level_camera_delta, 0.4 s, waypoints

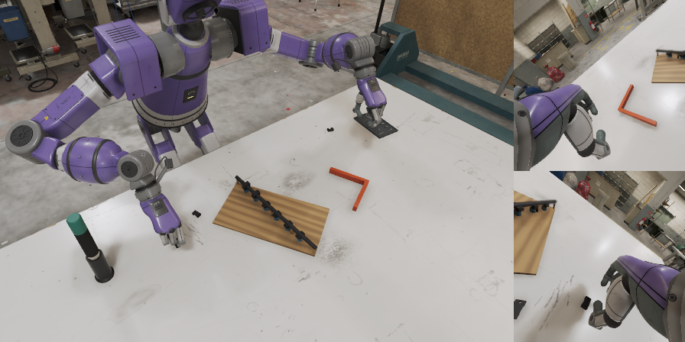R -219 791 566, 0 100 0, 60 0 -80, 19, tips 16 23 106, 17 70 107, 6 43 74, -10 40 66. L 342 664 918, 0 100 0, -46 0 89, 20, tips 16 -23 106, 17 -71 107, 6 -44 74, -10 -41 66. Base. Camera 1596, 0 69 72, 100 -1 0

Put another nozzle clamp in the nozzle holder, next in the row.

R494518505499506500501i500500500m500500500r500500500 L500500500i500501500m500500500r500500500
